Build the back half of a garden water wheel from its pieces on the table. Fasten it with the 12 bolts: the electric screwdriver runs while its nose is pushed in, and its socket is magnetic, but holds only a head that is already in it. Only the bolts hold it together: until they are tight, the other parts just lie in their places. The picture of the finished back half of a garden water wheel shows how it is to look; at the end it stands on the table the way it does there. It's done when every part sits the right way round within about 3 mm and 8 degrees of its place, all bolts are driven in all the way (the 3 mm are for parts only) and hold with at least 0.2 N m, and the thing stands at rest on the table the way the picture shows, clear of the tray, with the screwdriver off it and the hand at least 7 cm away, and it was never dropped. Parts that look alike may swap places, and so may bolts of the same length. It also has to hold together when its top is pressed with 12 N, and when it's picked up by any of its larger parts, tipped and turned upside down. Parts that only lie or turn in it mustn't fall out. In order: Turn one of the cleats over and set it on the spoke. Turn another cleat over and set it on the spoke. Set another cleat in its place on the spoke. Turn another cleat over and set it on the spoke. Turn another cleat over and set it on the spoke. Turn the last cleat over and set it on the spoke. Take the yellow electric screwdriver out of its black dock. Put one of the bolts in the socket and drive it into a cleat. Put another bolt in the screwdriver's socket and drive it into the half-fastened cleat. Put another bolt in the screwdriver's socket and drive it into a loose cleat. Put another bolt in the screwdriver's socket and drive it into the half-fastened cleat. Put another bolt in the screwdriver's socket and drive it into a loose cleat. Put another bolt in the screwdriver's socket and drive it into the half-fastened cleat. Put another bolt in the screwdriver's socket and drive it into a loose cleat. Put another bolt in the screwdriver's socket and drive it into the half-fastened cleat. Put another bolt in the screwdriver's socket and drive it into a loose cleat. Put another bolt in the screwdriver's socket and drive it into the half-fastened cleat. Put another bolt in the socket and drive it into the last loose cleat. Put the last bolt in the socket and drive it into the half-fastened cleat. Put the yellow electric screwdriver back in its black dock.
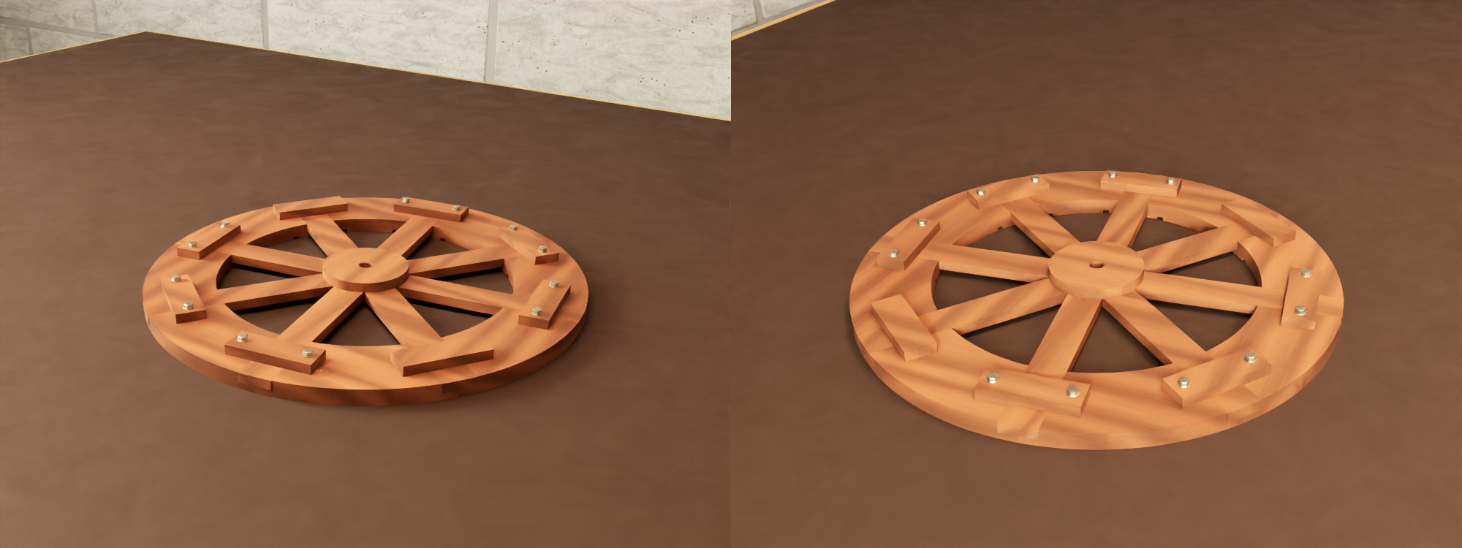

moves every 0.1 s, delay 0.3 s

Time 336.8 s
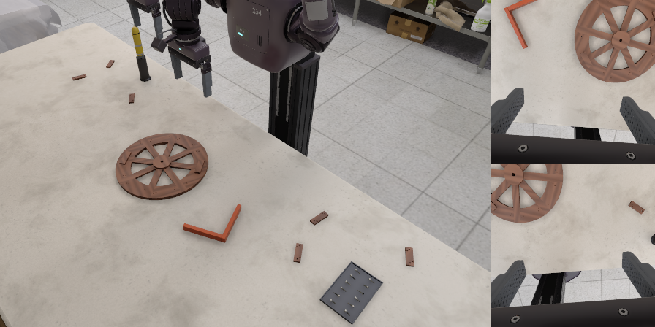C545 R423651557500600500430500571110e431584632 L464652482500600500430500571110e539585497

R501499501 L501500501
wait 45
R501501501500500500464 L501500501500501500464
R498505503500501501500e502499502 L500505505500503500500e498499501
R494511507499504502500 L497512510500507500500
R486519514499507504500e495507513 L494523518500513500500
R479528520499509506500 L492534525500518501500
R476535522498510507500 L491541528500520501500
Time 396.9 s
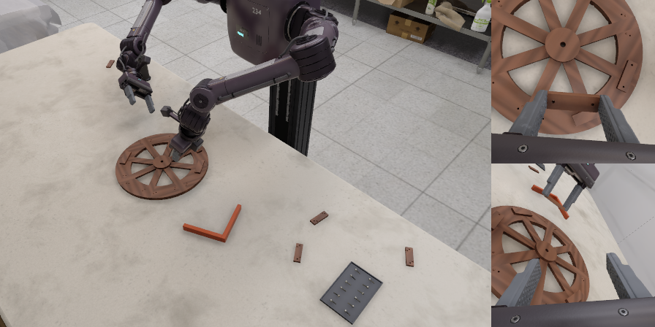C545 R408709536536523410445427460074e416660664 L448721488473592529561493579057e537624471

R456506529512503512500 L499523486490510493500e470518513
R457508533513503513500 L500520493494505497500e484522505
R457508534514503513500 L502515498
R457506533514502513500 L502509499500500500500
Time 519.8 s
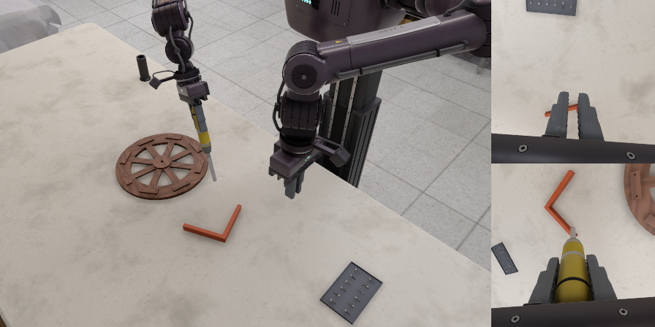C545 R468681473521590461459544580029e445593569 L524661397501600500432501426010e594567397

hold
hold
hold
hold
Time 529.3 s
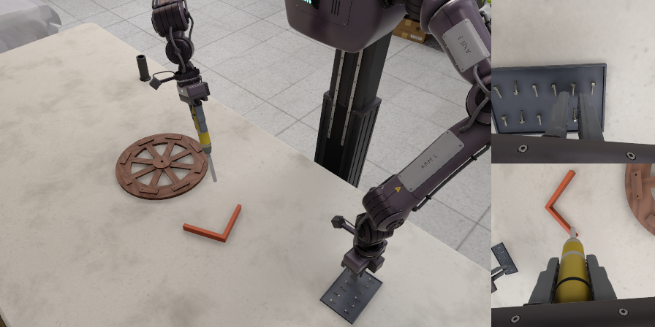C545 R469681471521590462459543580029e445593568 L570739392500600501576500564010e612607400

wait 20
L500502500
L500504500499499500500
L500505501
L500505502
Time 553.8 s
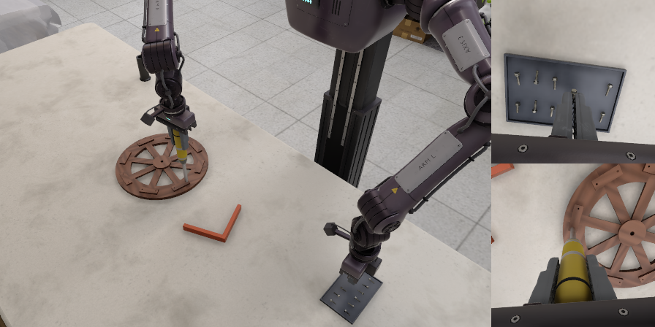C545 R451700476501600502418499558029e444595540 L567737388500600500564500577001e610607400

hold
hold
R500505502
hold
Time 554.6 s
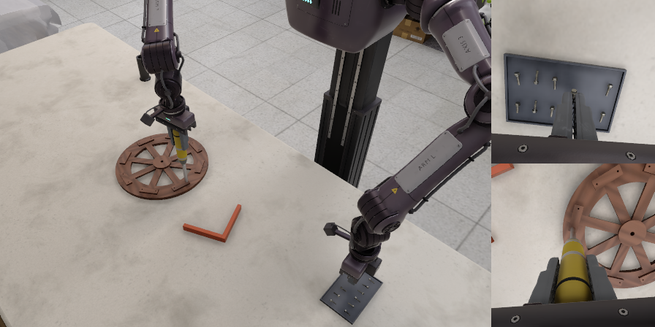C545 R451700476501600502418499558029e444595540 L567737388500600500564500577001e610607400

hold
hold
R500505502
hold
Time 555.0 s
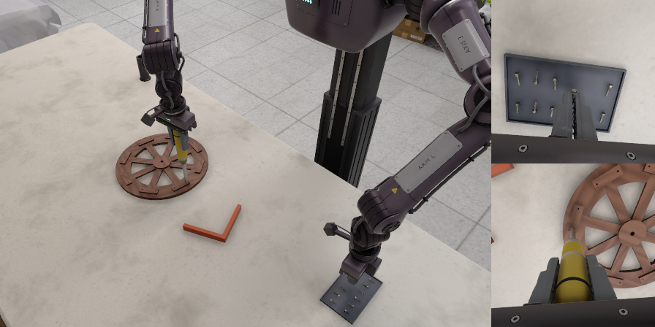C545 R451700476501600502418499558029e444595539 L567737388500600500564500577001e610607400

R500505502
hold
hold
hold
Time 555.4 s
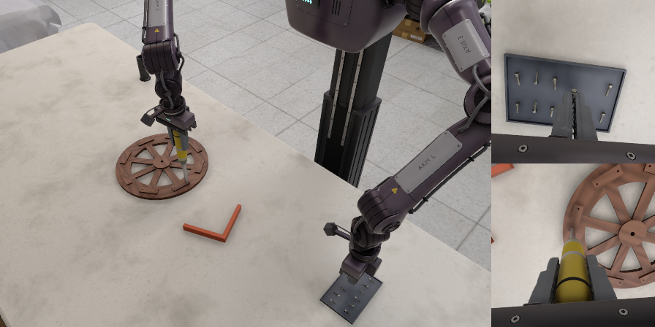C545 R451700476501600502418499558029e444595540 L567737388500600500564500577001e610607400

hold
R501505501
hold
hold
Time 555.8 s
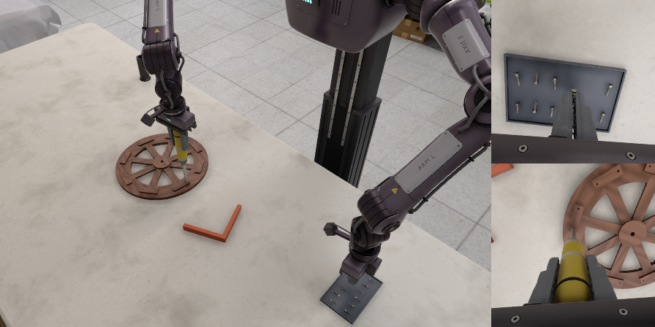C545 R451700476501600502418499558029e444595540 L567737388500600500564500577001e610607400

hold
hold
hold
hold
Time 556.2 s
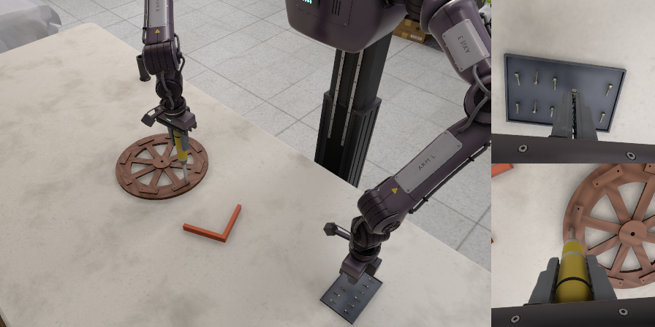C545 R451701476500600502418499558029e444595539 L567737388500600500564500577001e610607400

hold
hold
hold
hold
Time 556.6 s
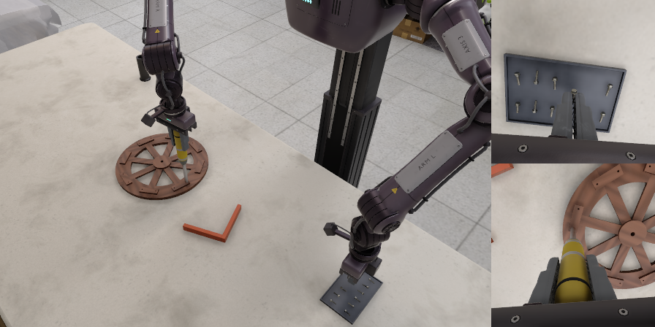C545 R451701476500600502418499558029e444595539 L567737388500600500564500577001e610607400

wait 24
R497503503498500499500 L497499503500501501500
R492500507495500495500 L492498506501501502500
R486500511493501492500 L483495513503501503500
R484502514491500490500 L471490523506502505500
R482503514490500489500 L463487530507503507500
R482504514491500489500 L458486533508503508500e486500498
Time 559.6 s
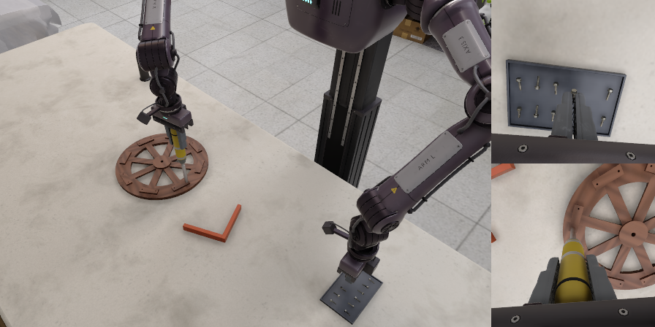C545 R449700478506600498419506558029e443595543 L564736389498600502565500576001e610607400

R482506513491501489500 L456486534509503508500
R484509512491501489500 L457487534509504509500
R487505510493500492500 L459490535509504509500
R492495506496500496500 L457492534509503509500
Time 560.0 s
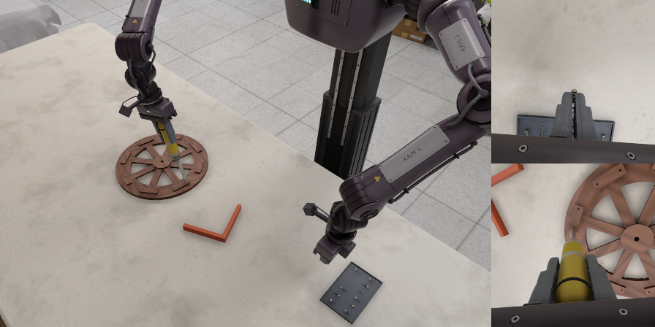C545 R440701484528594482423533555029e444596557 L544730404486598515568499573001e606607399

R499489502497500499500 L455493533509503509500
R505487500 L456492532509503510500e476510503
R510487499498501501500 L456493533509503510500
R514484498497501503500 L455495535508503510500
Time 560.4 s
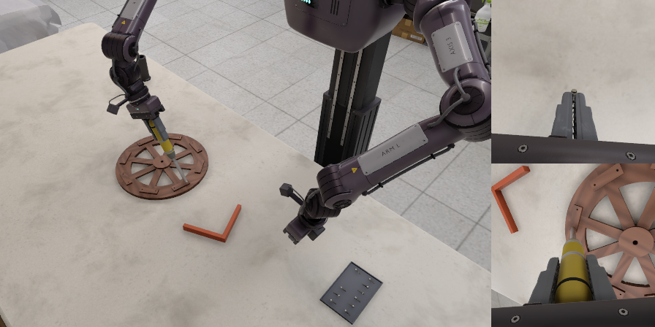C545 R436701487537590475427544552029e444597560 L525726419475592529572498569001e599611400

R517480498497501504500 L456497536508503510500
R520476497496502504500 L458496535508503510500
R523475496496502505500 L458496534508502510500
R525475496496501506500 L458497535508502510500e471516516
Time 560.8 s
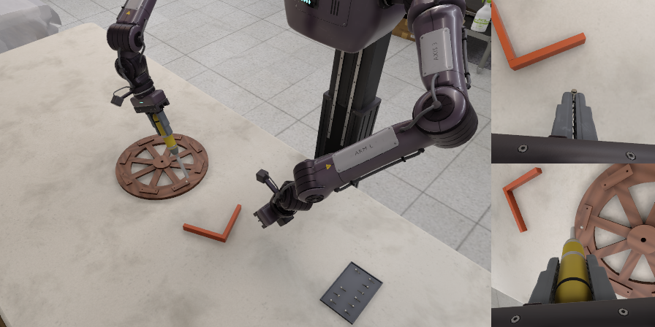C545 R440696486533590472426543551029e445596565 L507725432465585540575500566001e591615402

R524478495496501505500 L458499534508502511500
R520483495496501504500 L458501532507502511500
R516490495497501503500 L460503531507502510500
R511496496 L463502529507502509500
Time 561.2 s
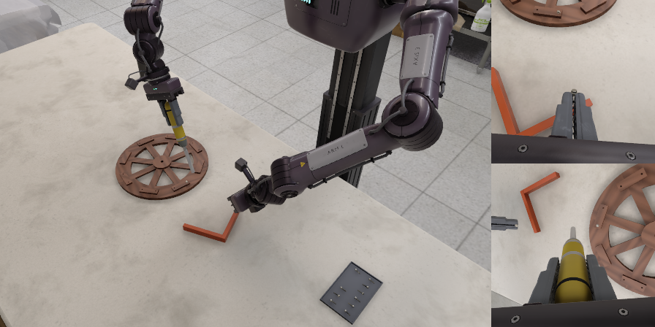C545 R451685484524591465423540551029e447592576 L485723449453571553578504563001e577625410

R508500497499500501500 L471502524505501507500
R506502497 L481501516503500505500
R505503498 L491501508502500503500
R504503498
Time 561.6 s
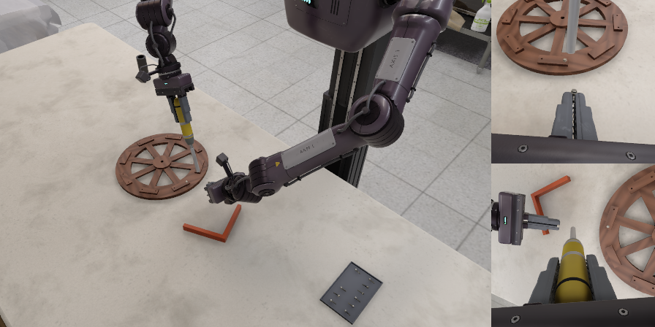C545 R456683482520590462423538550029e448592578 L468725462447558561579508561001e565632422

hold
L502499500
hold
hold
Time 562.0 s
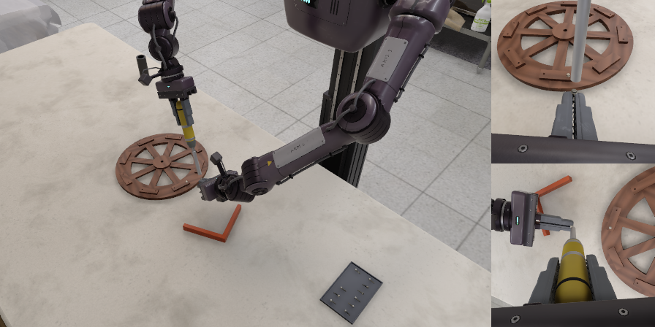C545 R457684481520590462422538550029e448592577 L466725464445556562579509561001e562634425

hold
R502499500
hold
hold
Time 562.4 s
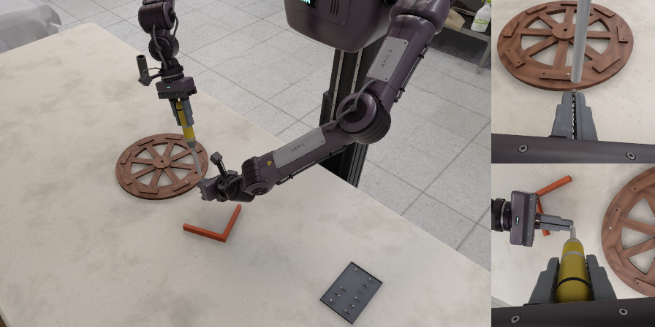C545 R457684481520590462422538550029e448592577 L466725464445556562579509561001e562634425

L502498500
hold
hold
L501500500
hold
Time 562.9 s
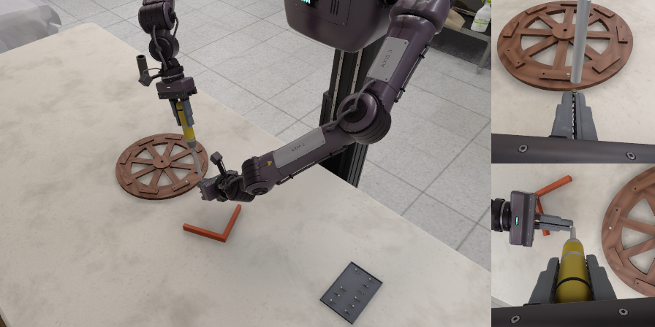C545 R457685481520590462422538550029e448593577 L466725464445556562579509561001e563634424

L502499500
R502499499
R504501497 L502498500
R504503497
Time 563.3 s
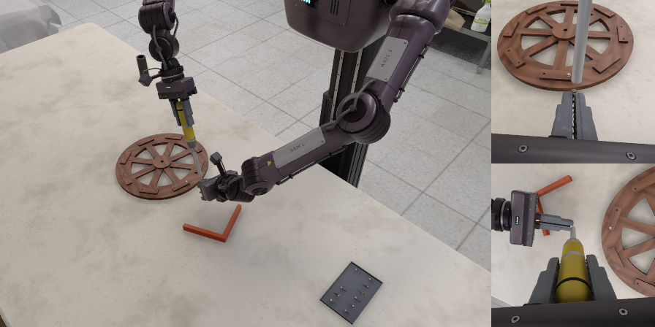C545 R457685481520590462422538550029e448593577 L466725464445556562579509561001e562634425

R502502498
R501501499498494503500
R502500500496484508500e498497495
R503500500494472512500
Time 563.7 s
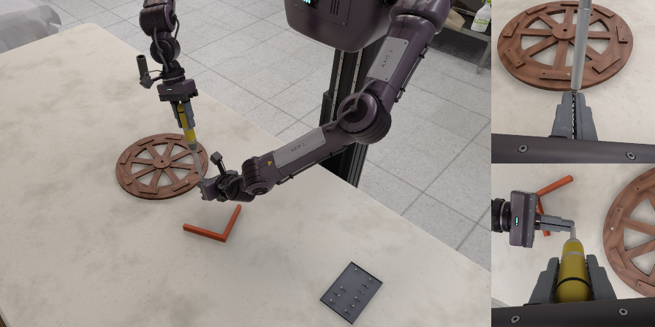C545 R457686480520590462422538550029e447593575 L466725464445556562579509561001e563634424

R502499499492463516500
R502499499491458518500
R502499499490457519500
R502499500491462517500e498496495
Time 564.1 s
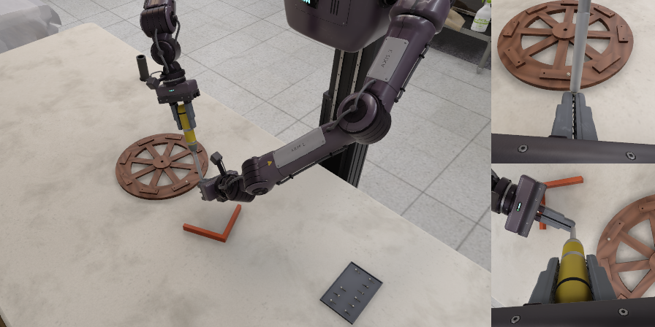C545 R458686480520590462406529520029e447592575 L466725464445556562579509561001e563634424

R502500500493470513500
R502500500498492503500
R502500499505521491500
R502500499509539483500
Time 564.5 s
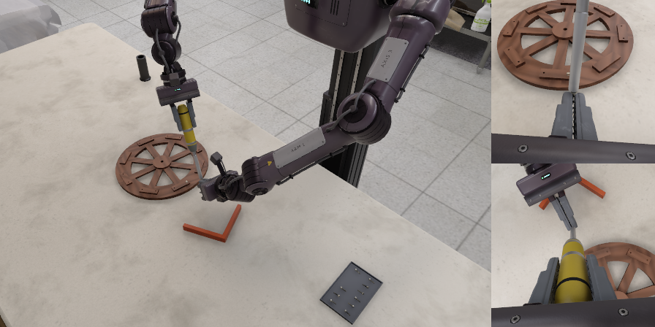C545 R458687480519590461410500456029e447591574 L466725464446557562579509561001e563634424

R501501499510544481500
R501501500510545481500e499503497
R502501500510546481500
R503500499508540483500
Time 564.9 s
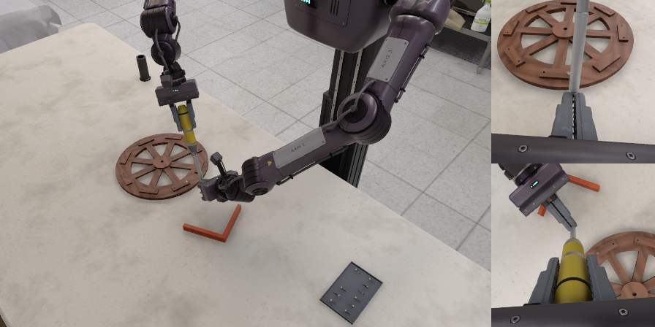C545 R458687480520590462403522502029e447592574 L466726463446557562579509561001e563634424

R502500499506530487500
R502500500504518492500
R502501500501508497500
hold
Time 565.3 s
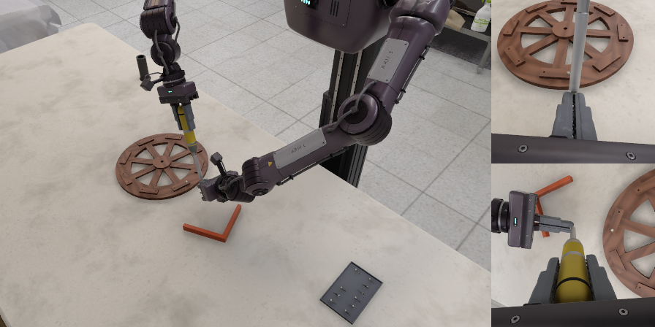C545 R458687480520590462425539554029e447593574 L466726463446557562579509561001e563634424

hold
hold
R502500499500498501500
R501499499498492504500
R501498499496483507500
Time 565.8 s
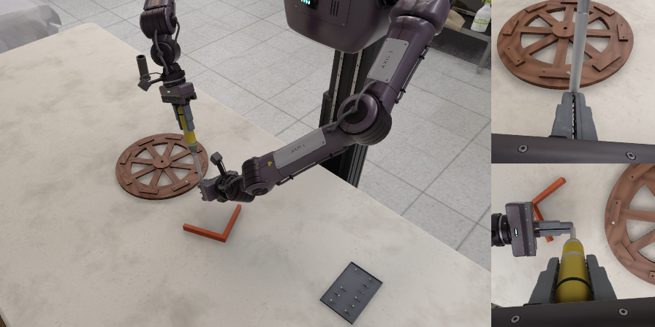C545 R458687480520590462434541563029e447594575 L466726463446557562579509561001e563634424

R501499500494473512500
R502500500492466515500e498495495
R502500500492463516500
R502499500492464516500
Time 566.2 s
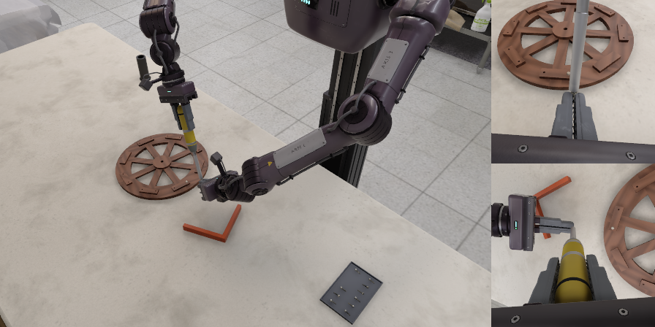C545 R457687480520590462417536543029e447593575 L466725463445557562579509561001e563634424

R502500500495477510500
R502499500498492504500
hold
R502500500
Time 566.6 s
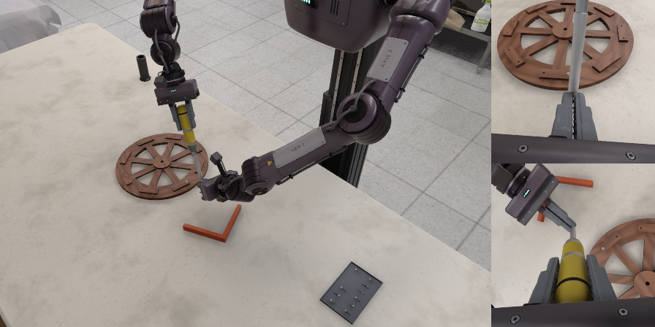C545 R457687480520590462402520496029e447592574 L466725464446556562579509561001e563634424

hold
R501500500501503499500
R501499500503512495500
R501499500505523490500
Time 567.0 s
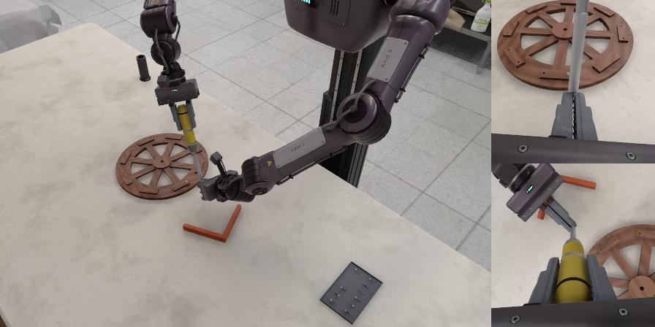C545 R458687480520590462402519495029e447592574 L466725464446556562579509561001e563634424

R502499500507533486500
R502499500508539484500
R501499500509541483500e499502497
R501499500508536484500
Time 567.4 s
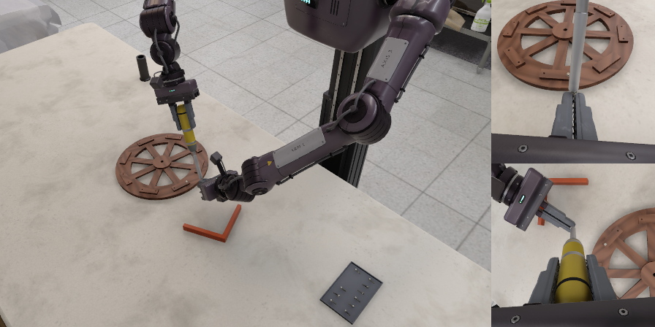C545 R457687480520590462409532528029e447593575 L466725464446556562579509561001e563634424

R501499499504520491500
R502500499
hold
hold
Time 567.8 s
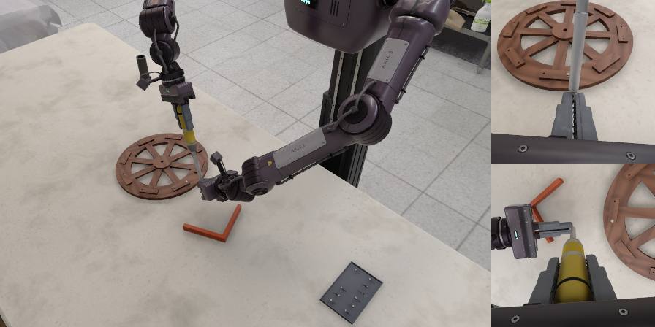C545 R457686480520590463440542569029e447593575 L466725464445556562579509561001e563634424

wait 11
R502499500
R503498499
R503497499501505498500
R502498498503515494500
R501500499505526489500
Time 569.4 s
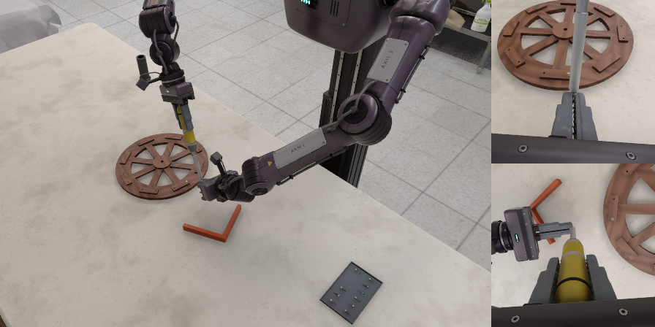C545 R457687480520590463442542570029e447594575 L466725464445556562579509561001e563634424

R501500500507535485500
R501500500507534486500
R502500500505522491500
R502500499502512495500
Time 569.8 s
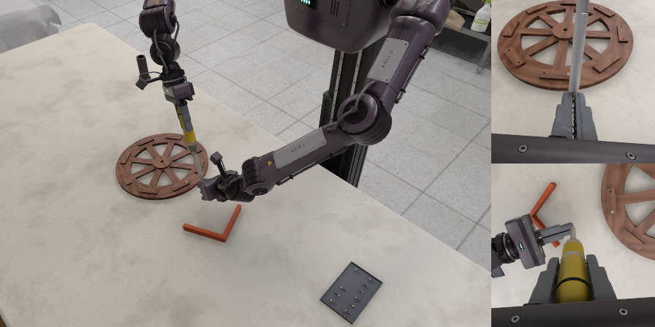C545 R457686479520590463462543582029e447594575 L466725464445556562579509561001e563634424

R502500499501508497500e502509499
R503499499501506497500e505520501
R503500499501506497500e508530503
R503501499501507497500e511537503
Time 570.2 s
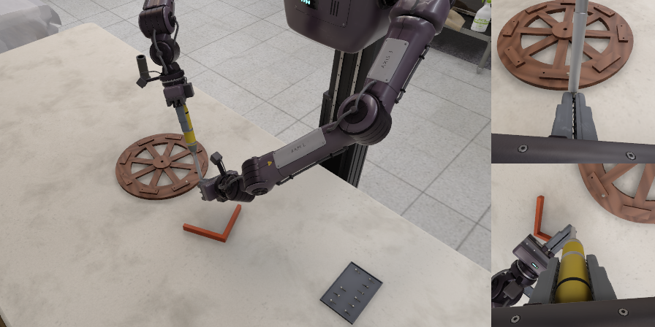C545 R457687479521590462501538592029e448596575 L466725463446557562579509561001e563634424

R502500499501507497500e515540502
R502500500501507497500e518542500
R502501500501507497500e521543497
R502501500501507497500e523544492
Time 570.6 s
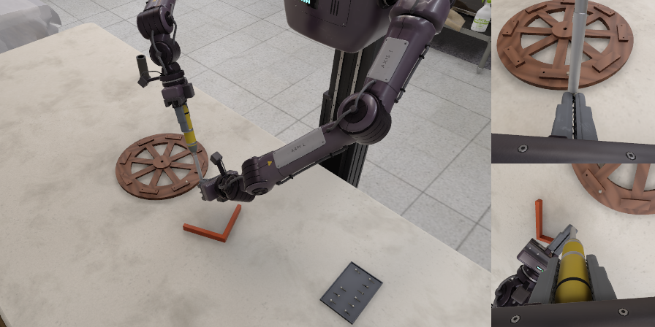C545 R457686479521590462513535593029e453611578 L466726464446557562579509561001e563634424

R502500500501508497500e527545487
R502502501501507497500e525539487
R502503501500504498500
R502502501
